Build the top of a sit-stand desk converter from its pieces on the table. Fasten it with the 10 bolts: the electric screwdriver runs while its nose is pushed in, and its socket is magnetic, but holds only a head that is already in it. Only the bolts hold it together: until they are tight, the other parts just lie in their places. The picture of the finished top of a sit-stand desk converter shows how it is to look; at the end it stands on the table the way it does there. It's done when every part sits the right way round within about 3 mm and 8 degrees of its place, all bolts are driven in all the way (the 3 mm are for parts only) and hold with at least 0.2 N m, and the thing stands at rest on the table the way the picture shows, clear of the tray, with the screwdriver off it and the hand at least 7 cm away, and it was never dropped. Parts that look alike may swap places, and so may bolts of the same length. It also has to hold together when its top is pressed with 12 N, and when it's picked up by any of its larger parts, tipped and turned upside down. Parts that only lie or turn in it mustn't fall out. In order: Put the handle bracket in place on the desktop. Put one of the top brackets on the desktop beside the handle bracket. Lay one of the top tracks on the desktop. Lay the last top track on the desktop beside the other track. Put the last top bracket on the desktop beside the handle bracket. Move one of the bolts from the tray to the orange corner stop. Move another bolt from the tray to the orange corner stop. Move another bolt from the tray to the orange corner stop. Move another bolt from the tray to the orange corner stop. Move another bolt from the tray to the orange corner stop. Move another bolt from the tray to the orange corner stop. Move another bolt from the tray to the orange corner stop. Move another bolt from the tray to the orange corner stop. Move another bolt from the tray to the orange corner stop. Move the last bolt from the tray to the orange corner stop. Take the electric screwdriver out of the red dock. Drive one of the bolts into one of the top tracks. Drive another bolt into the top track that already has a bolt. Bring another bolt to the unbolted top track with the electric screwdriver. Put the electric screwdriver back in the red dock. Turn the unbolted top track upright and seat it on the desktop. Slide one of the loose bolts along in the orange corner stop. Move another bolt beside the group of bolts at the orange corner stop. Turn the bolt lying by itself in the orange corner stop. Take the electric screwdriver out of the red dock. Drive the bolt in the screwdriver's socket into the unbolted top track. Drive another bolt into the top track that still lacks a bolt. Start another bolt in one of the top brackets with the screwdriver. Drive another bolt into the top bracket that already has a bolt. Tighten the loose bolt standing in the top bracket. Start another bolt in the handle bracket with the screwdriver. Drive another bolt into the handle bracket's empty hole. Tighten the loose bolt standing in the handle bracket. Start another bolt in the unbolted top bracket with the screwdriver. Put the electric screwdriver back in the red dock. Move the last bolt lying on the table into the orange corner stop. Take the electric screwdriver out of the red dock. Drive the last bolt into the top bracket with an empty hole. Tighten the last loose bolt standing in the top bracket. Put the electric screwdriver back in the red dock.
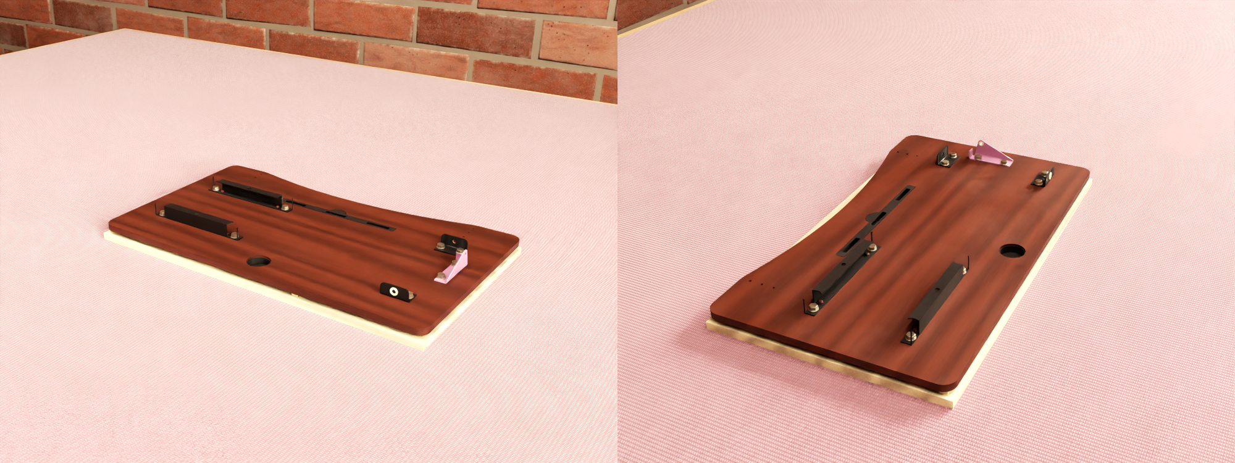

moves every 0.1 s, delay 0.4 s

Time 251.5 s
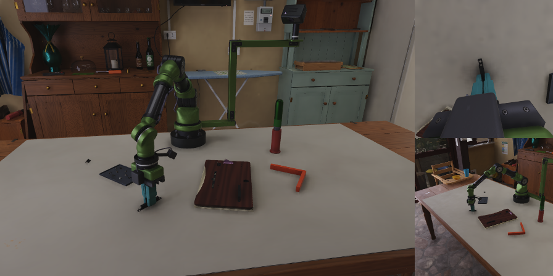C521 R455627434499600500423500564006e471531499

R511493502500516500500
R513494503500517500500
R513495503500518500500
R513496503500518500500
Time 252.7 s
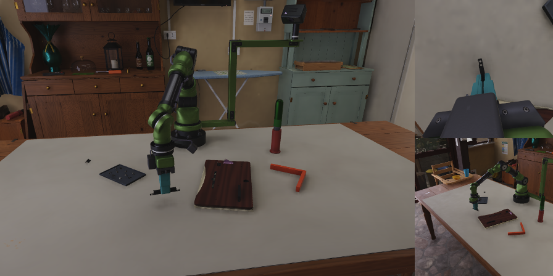C521 R468619436499600500475500597006e482525504

R513499503500518500500
R513500503500518500500
R513500503500519500500
R514499503500519500500
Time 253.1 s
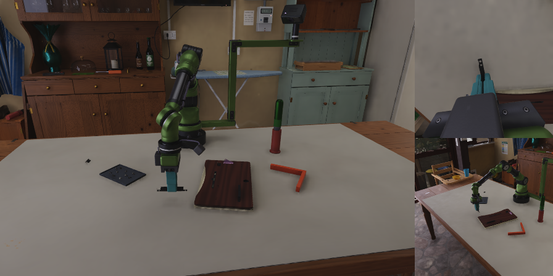C521 R473618438499600500503500600006e487524505

R513499503500518500500
R513500503500518500500
R513501504500518500500
R514500504500518500500
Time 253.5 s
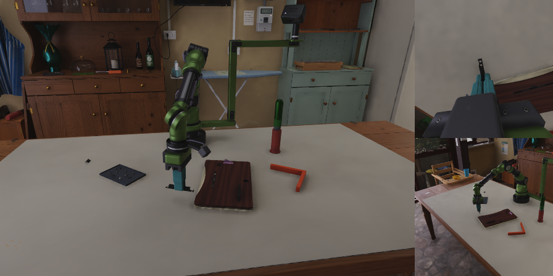C521 R479617439499600499531501595006e492523506

R514499503500518500500
R514500502501518500500
R514500503501518500500
R513500503500519500500
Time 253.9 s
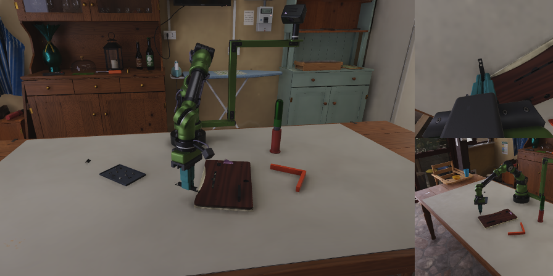C521 R485617440499600499557501582006e497523508

R513501503499519500500
R513501503500518500500
R513501503500518500500
R513501503500518500500
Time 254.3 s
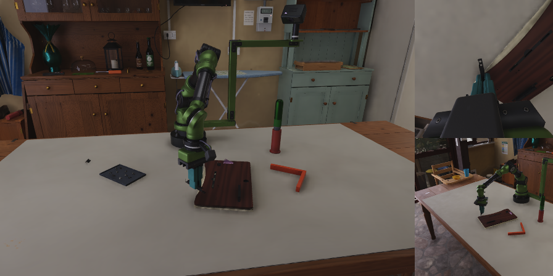C521 R491617441499600500577501564006e502524509

R512501503500518500500
R513501502500518500500
R513501502500518500500
R513502503500518500500
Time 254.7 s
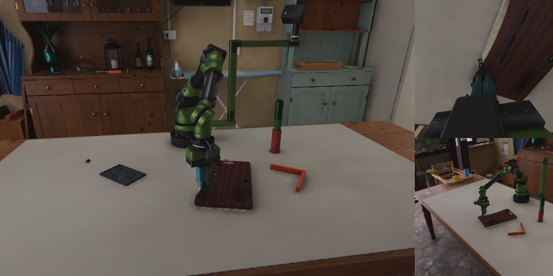C521 R497617442499600500592501539006e507525511

R512503503500516500500
R509504502500514500500
R507504501500510500500
R504504501500507500500
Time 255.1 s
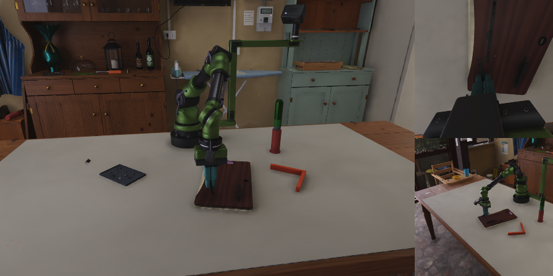C521 R503618443499600500599501512006e512526513

R503503501
R501501501500501500500
R500500500
hold
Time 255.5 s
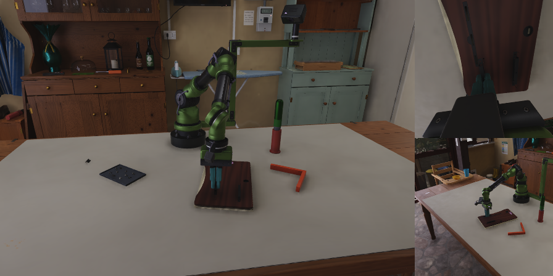C521 R507619444499600500600501491006e516528514

hold
hold
hold
hold
hold
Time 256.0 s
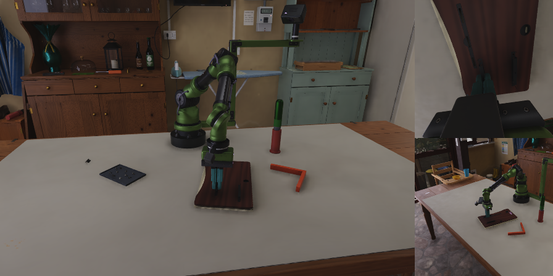C521 R507620445499600500599501487006e517529514

hold
hold
R500503500
R501506499
R501508499
R501507499
R500505500
R500504500
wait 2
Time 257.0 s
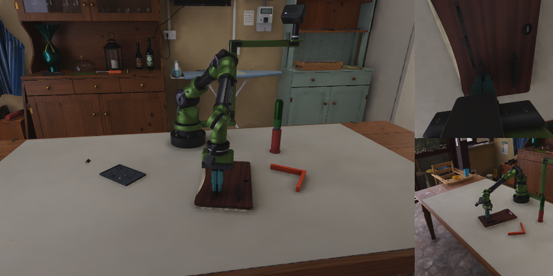C521 R508622444499600500599501488006e517530513

hold
hold
hold
hold
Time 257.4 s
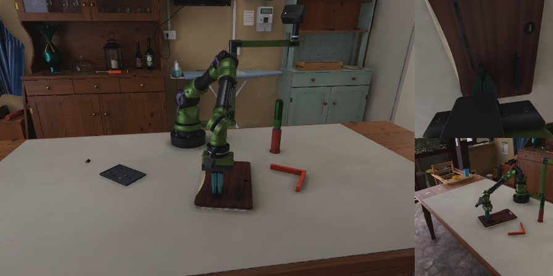C521 R508624444499600500599501487006e517531513

hold
hold
hold
R500502501500500500507
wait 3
R500499500
R500494499
R500489499500500500537
R500486500
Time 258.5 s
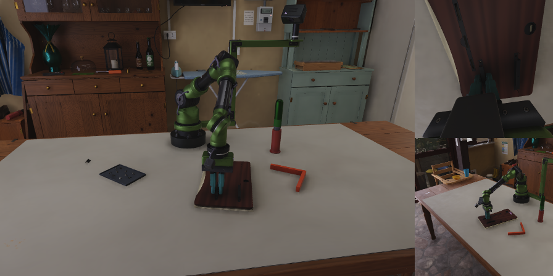C521 R508624444499600500599501487013e517531512

R500485500
R500486500
R501489500
R500495500
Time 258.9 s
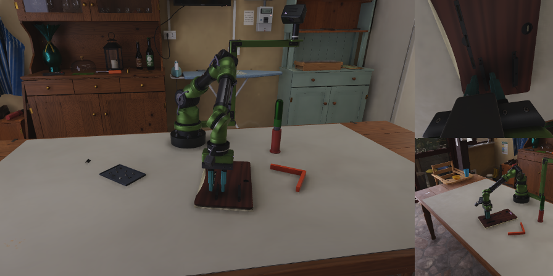C521 R508621444499600500599501487035e517530513

hold
hold
R500500500
hold
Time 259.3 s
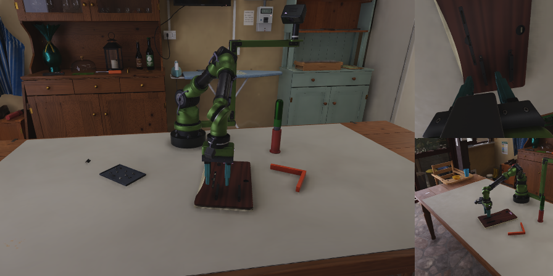C521 R508616444499600500599501488050e516527515

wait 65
R499499500
R496495502500501500500
R491491504500503500500
R482491508500505500500
R473492512501508500500
R465492516501511499500
R459492519501512500497
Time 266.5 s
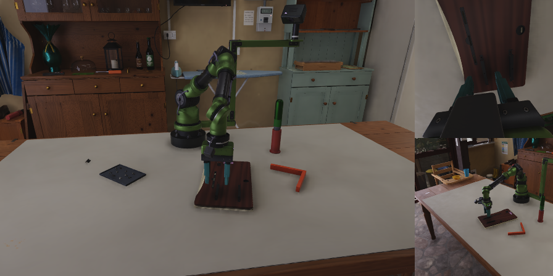C521 R507615444499600500599501487050e516527515

R456494521502513500507
R455496522502514500500
R455497523501514500500
R455497523501514499500
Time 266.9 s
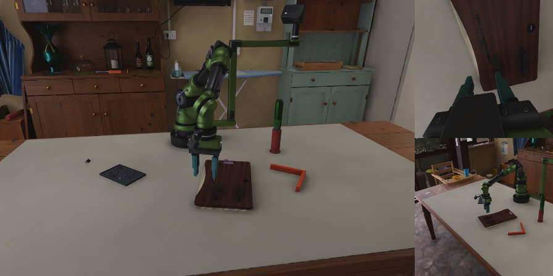C521 R496611450500600500597500475050e512521518

R455498522502513499500
R455498521502513500500
R455499521502514500500
R456500522501514499500
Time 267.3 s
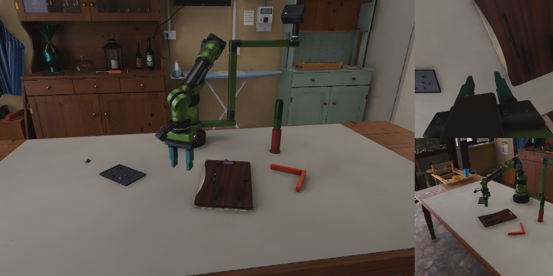C521 R476609460501600502590500456047e506516521

R457500523501514499500
R456499523501513500500
R456500523501513500500
R456501522501514499500
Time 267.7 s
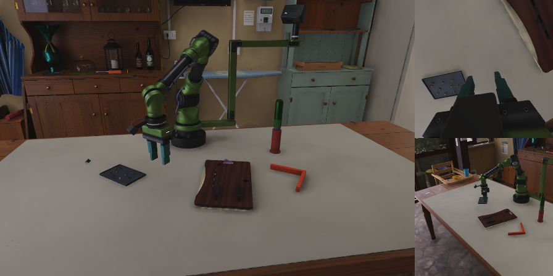C521 R456608470503600504578500438047e498513520

R455502521501514499500
R455502520501513499500
R455503521501514499500
R455504520501514499500
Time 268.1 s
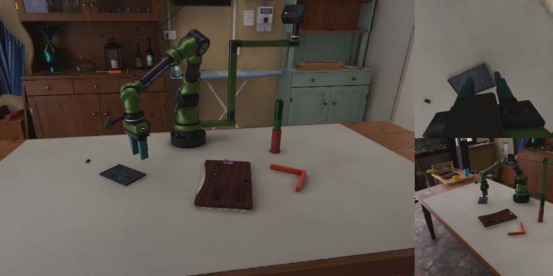C521 R437608480505600504564500423047e490513517

R455505520501513499500
R455505520501513500500
R455506520500514500500
R456508520500514499500
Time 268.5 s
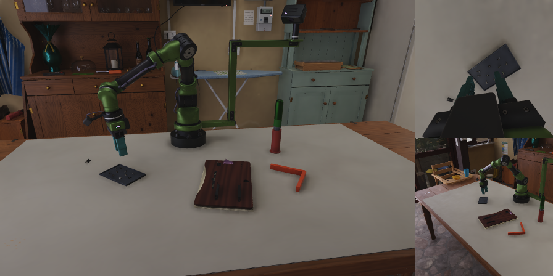C521 R418609490508600504546500411047e478517512

R457509520500513499500
R460510521500512499500
R466512518500511500500
R472514513500509500500
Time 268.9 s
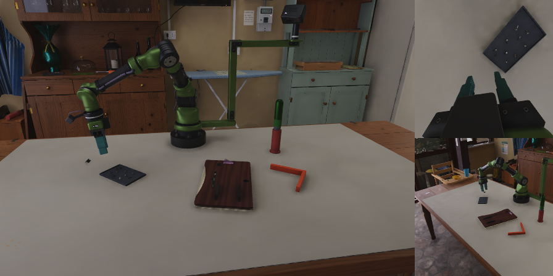C521 R398611500511599504526501404047e462523507

R482513508500505500500
R491511505500503500500
R496506502
hold
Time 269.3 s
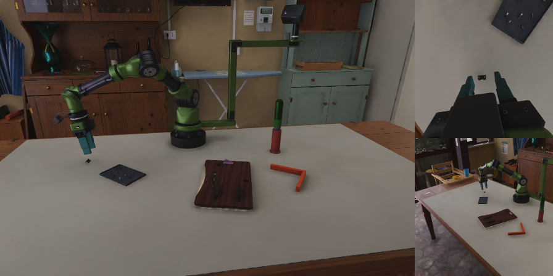C521 R381616509513599501508500400047e446531507

hold
hold
hold
hold
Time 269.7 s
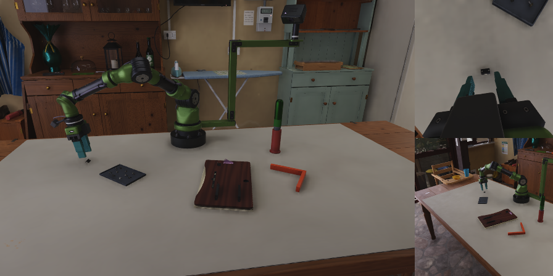C521 R375621511514599501502501400047e440536508

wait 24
R500501500500500500485
R499506498500501500500
R498511497500502500500
R498511497500502500500
R499510499500502500500
R499508499
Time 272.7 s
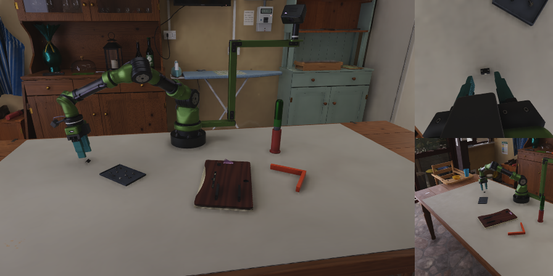C521 R375621511513599501502501400047e440536508

R500507500
R500507500
R500506500
R500503500
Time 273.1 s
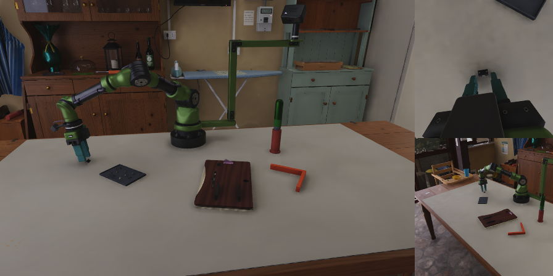C521 R375626510514599500499501400032e439539507

hold
hold
hold
hold
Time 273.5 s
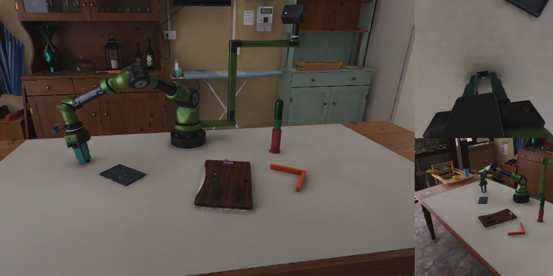C521 R375628510514599500499500400032e438541506

hold
hold
hold
hold
R500500500
R500500500500500500488
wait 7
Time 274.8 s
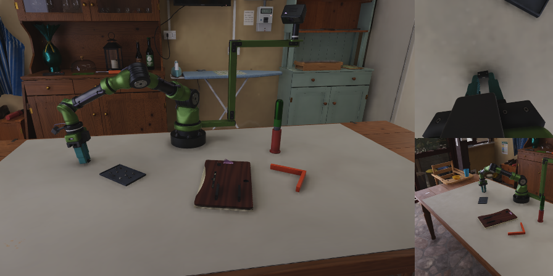C521 R375628510514599500499500400023e438540506

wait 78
R500496500
R501492500
R501493499500497501500
R500496498501494501500
R500498497500491502500
R501498495500488503500
R502498494500486503500
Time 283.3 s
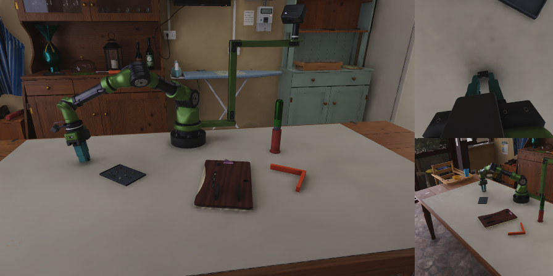C521 R375626510513599500499500400023e439539506

R502498494499484503500
R502498495499483504500
R502498494499482504500
R502498493498482504500
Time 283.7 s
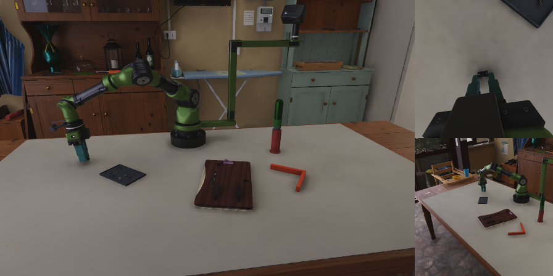C521 R375625508510600502515501401023e441538506

R502499494497483504500
R502499494497484505500
R503499494497483505500
R503498494496483505500
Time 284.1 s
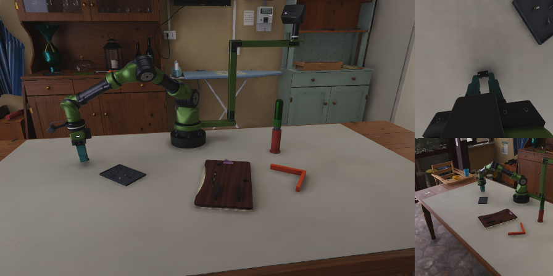C521 R376624506503600503540501409023e444534506

R502498495495484505500
R502499495494485506500
R502498495494485506500
R503498495493485506500
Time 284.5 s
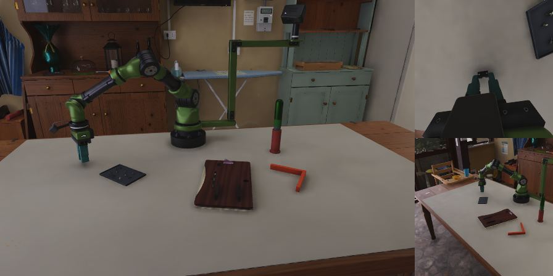C521 R377623503497600499560501420023e447530508

R503498496492485506500
R503499496490486505500
R503499496489487505500
R503499496489487505500
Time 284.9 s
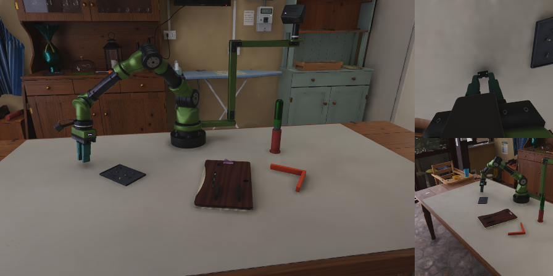C521 R378623501489599487579501439023e449524512

R502498497489487505500
R502498497488488504500
R502498497487488504500
R502499497487488503500e486501513
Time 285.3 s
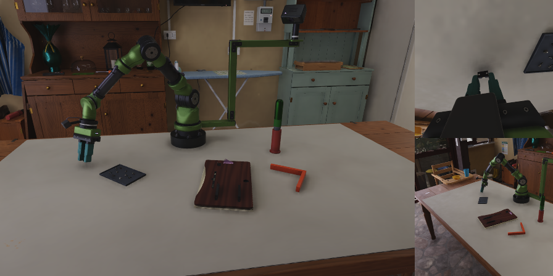C521 R379622499485594470590501457023e447518521

R502499498486489503500e486505506
R502499498486489503500e485508504
R501498498485489502500e483510503
R501499499485490501500e482513502
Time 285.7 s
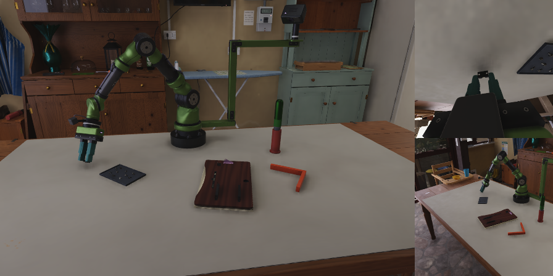C521 R380622498486586451597500474023e441515530

R501499500485491501500e481515502
R501499499485491501500e480518499
R501499499484491500500e481523494
R502499499484491500500e481527491
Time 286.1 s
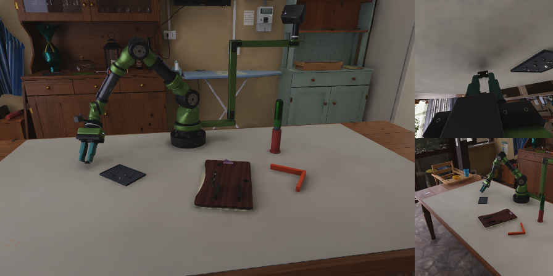C521 R381621497494573432600500490023e434518533

R502500500485491499500e483528490
R501499500487493498500e485527491
R500499499488495498500e488524493
R500500499491496499500e491519495
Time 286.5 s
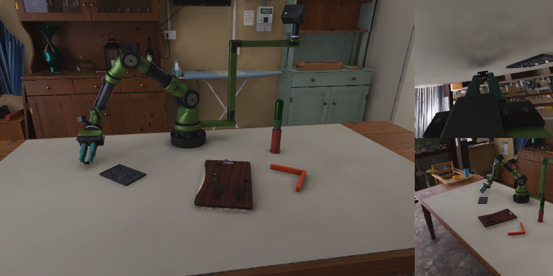C521 R382621496504555417600500504023e426526532

R500500500494497499500e494513497
R500500500
R500500500499500500500
hold
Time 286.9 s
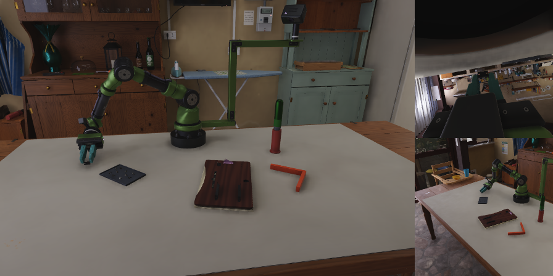C521 R382621496513538408599500514023e419537528

hold
hold
hold
hold
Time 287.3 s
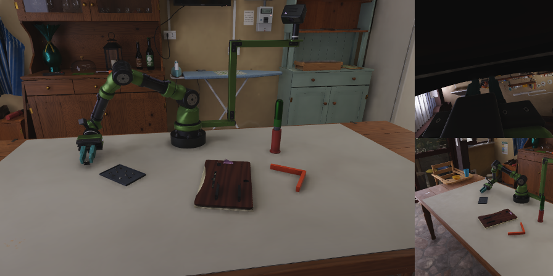C521 R382621496515534407599500516023e418541528

hold
R500503500
R500507500
R500508500
R500507500
R500505500
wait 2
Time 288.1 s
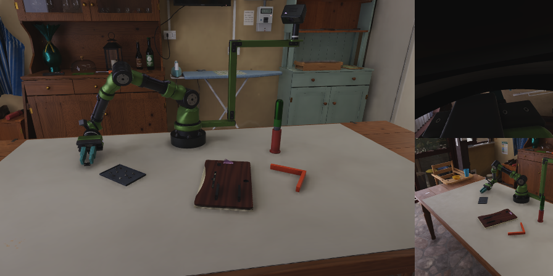C521 R382622496515534407599500516023e417542528

hold
hold
Re501503495
hold
hold
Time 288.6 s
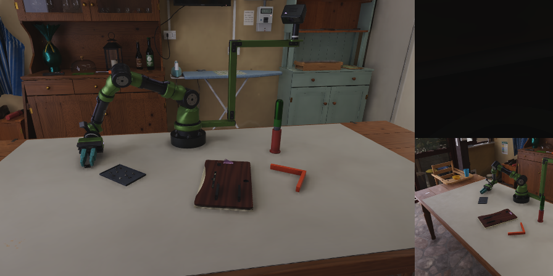C521 R382624496515534407599500516023e416543528

hold
R500501500
R500501500501500500510
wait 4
R500499500
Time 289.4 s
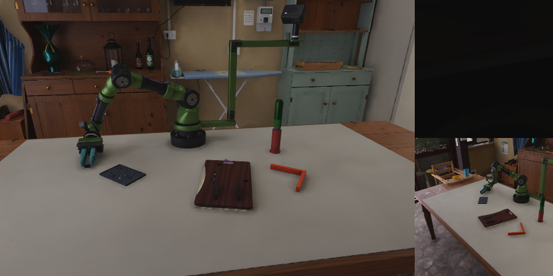C521 R382624496515534407599500516023e417544527

hold
hold
hold
hold
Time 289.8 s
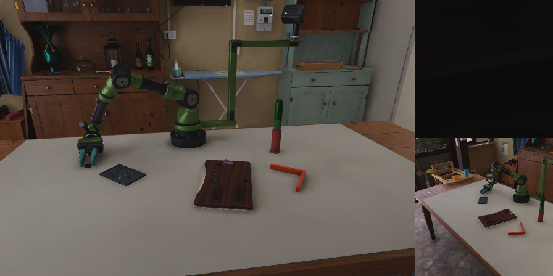C521 R382624496515534407599500516033e417544527

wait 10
R500499500
R500494500
R500489501500499500500e505495497
R500490501501497500500
R500494500502495501500e503501494
R500497500503492501500e502506492
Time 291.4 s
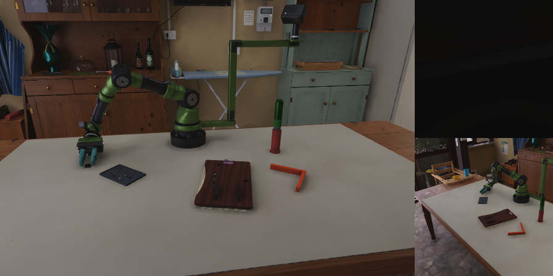C521 R382624496515535407599500516033e417544527

R500500500504489501500e500510492
R500501500505486502500e499513492
R500500500506483502500e500515491
R500500500506483503500e499513494
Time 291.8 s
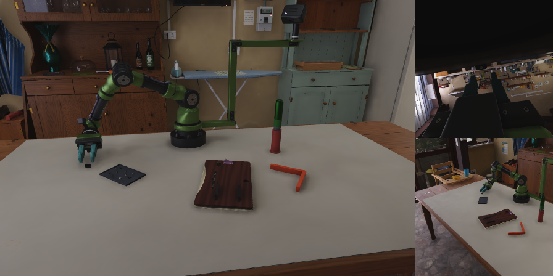C521 R382620496519536409598500520033e419542525

R500501500506483503511
R500501500506483503500
R500500501505483504500
R500500500505483505500
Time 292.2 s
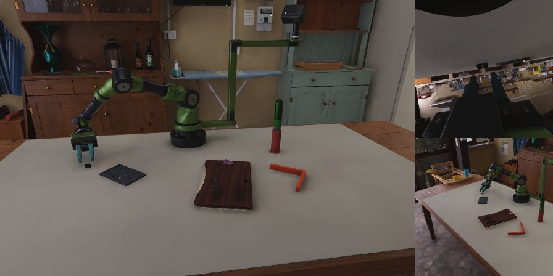C521 R382620496536543417592500540033e419548521

R500501500505483505500
R500501500504484505500
R499500501504484505500
R500500500504483505500
